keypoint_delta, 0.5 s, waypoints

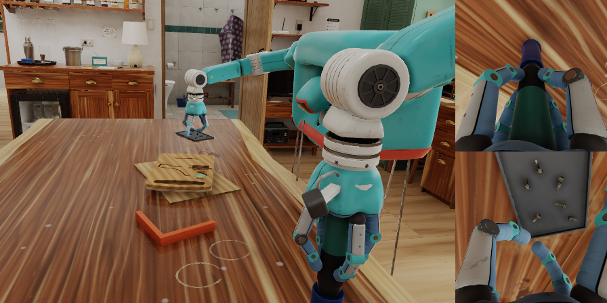R -113 370 1417, 1 100 3, 95 0 -30, 8, tips 0 -11 111, 96 0 108, 0 10 111, -93 0 111. L 140 251 375, 0 100 -1, -99 0 -14, 28, tips 0 20 123, 20 0 123, 0 -21 124, -21 0 124. Base. Camera 1166, 1 30 95, 100 -5 0

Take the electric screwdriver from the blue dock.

R500500500504500498496500501t500500500i501500500m500500500r497500497 L500483500517500502483500497t500470480i463500470m500540468r542500468 B500500500
